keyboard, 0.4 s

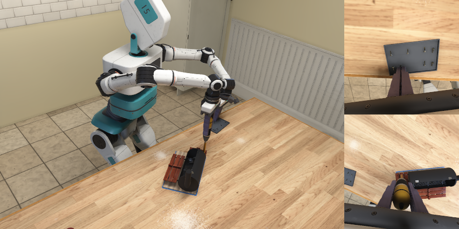R 223 900 1236, 0 100 -1, -48 -1 -88, 36. L 328 1077 1605, -14 98 11, -60 0 -80, 2. Base. Camera 1094, 3 55 83, 100 -6 0

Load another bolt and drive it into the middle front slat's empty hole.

R> a1 f1 s2 x10 L> x2
